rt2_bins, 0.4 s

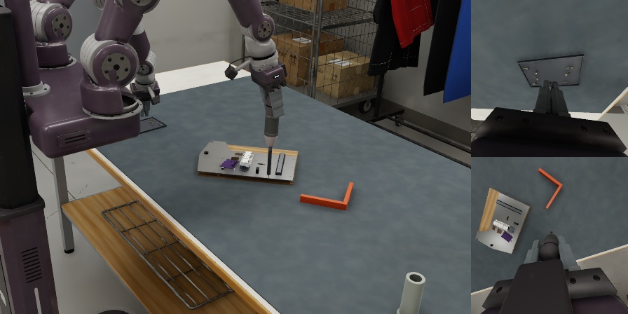R 465 -264 303, 26 -5 -97, -19 -98 0, 36. L 444 407 70, 12 37 -92, -96 29 -1, 6. Base. Camera -431 -1282 845, 54 71 -45, 80 -60 2

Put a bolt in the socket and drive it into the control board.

0 128 128 128 128 128 128 182 127 138 109 131 129 121 244 128 128 128
